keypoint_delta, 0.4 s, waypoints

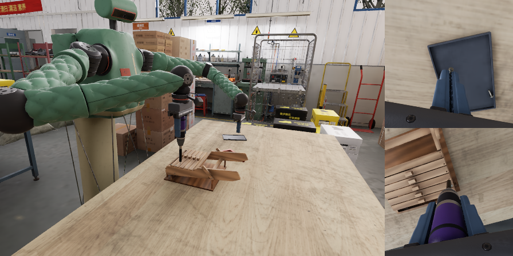R -39 273 831, 0 100 0, -45 0 -89, 34. L 316 445 1413, 0 100 0, -45 0 -89, 2. Camera 1248, 1 29 96, 100 -3 0

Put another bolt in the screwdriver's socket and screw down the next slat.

R499509499496500492505500509 L500500500502500504498500496
